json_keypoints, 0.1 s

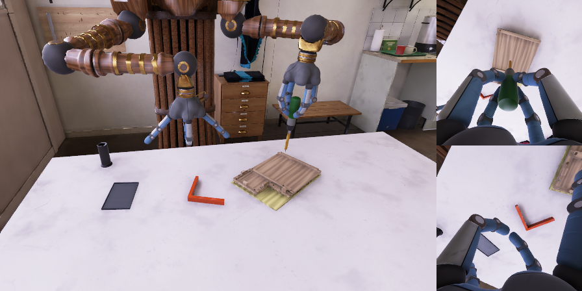R 599 -44 170, 0 0 -100, 100 -1 0, 5, tips 0 -13 163, 146 0 157, 0 12 163, -146 0 158. L 626 349 278, -1 -8 -100, -2 100 -8, 30, tips 0 25 178, 25 0 178, 1 -24 178, -23 0 178. Base. Camera 1468 -108 629, -86 18 -48, 19 98 1
{"right": {"points": [599.4, -43.4, 289.5, 586.3, -43.8, 169.6, 611.7, -43.9, 169.5], "thumb": [0.0, -12.5, 162.8], "index": [146.3, 0.0, 157.1], "middle": [0.4, 12.4, 162.8], "ring": [-146.1, 0.0, 157.6]}, "left": {"points": [626.7, 359.1, 397.4, 625.2, 373.8, 275.8, 626.4, 324.3, 279.9], "thumb": [0.0, 25.1, 177.7], "index": [25.3, 0.4, 178.1], "middle": [0.9, -24.2, 177.8], "ring": [-23.2, -0.3, 177.8]}, "base": [0.0, 0.0, 0.000]}

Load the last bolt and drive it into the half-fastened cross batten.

{"right": {"points": [599.6, -43.4, 289.4, 586.4, -43.6, 169.5, 611.6, -43.7, 169.3], "index": [146.7, 0.0, 156.5], "middle": [0.4, 12.6, 162.8]}, "left": {"points": [631.9, 399.2, 381.4, 630.4, 409.5, 260.6, 631.2, 375.2, 262.6], "thumb": [4.0, -2.9, 159.8], "index": [-17.4, 2.3, 147.2], "middle": [1.5, 13.8, 151.8], "ring": [4.9, 0.1, 160.7]}, "base": [0.1, 0.1, 0.000]}
